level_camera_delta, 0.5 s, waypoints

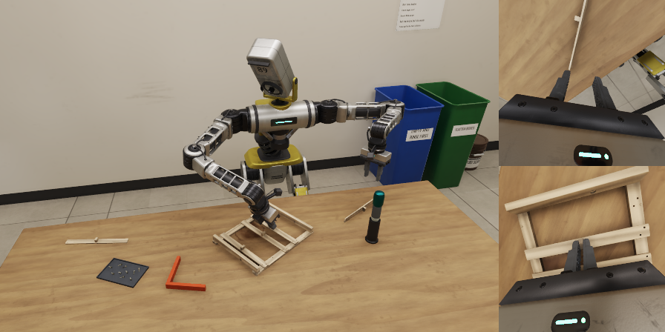R 56 897 1095, 33 90 29, 68 -2 -73, 7. L 490 810 1295, 0 100 0, -70 0 72, 43. Base. Camera 931, -2 50 87, 100 4 0

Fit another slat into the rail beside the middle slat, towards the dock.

R500504500500500500493 L500500500 B500500500
